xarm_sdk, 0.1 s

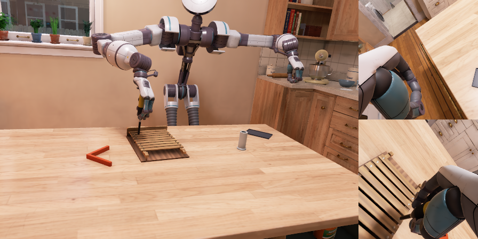R 757 -478 162, -7 -23 -97, 97 23 -12, 20, tips 23 40 152, 33 80 154, 9 81 154. L 598 481 305, 0 0 -100, -100 0 0, 0, tips 24 -50 133, 28 -64 135, 9 -54 88. Base. Camera 2050 -702 539, -91 30 -29, 29 96 8
right.set_servo_cartesian([756.9, -477.8, 161.5, -172.8, 12.0, 104.8])
right.set_gripper_position(145)
right.move_thumb(22.6, 39.6, 152.4)
right.move_index(33.0, 80.0, 154.1)
right.move_middle(8.8, 80.6, 153.8)
left.set_servo_cartesian([597.8, 481.3, 304.8, -180.0, 0.0, -90.0])
left.set_gripper_position(0)
left.move_thumb(24.3, -49.6, 133.1)
left.move_index(28.0, -64.0, 134.8)
left.move_middle(9.0, -54.4, 88.2)
base.move(0.0, 0.0, 0.0)

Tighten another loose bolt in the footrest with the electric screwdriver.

right.set_servo_cartesian([759.8, -481.0, 161.4, -171.2, 7.8, 98.1])
right.set_gripper_position(39)
right.move_thumb(24.8, 61.9, 144.5)
right.move_index(32.1, 70.6, 151.1)
right.move_middle(8.8, 68.1, 148.7)
left.set_servo_cartesian([597.8, 481.4, 305.0, -179.9, -0.1, -90.0])
left.move_thumb(24.5, -50.5, 132.7)
left.move_index(28.0, -63.8, 134.0)
left.move_middle(9.0, -54.4, 88.3)
base.move(0.1, 0.0, 0.0)
